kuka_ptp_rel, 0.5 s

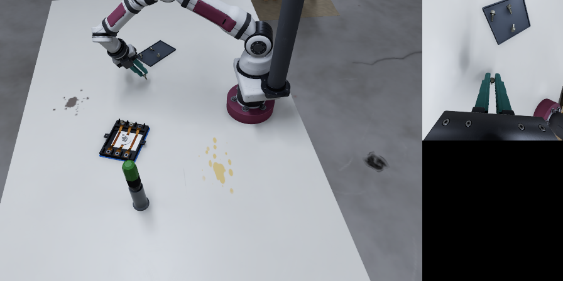R joints 14 54 79 -46 80 -122, 375 -187 814, -39 -27 -88, -90 -8 42, 10. Camera 275 837 1661, -10 -61 -78, -99 15 1

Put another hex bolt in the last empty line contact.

PTP_REL {A1 -25.57, A2 0.17, A3 10.62, A4 -20.53, A5 2.83, A6 29.41}
GRIP(0.1)
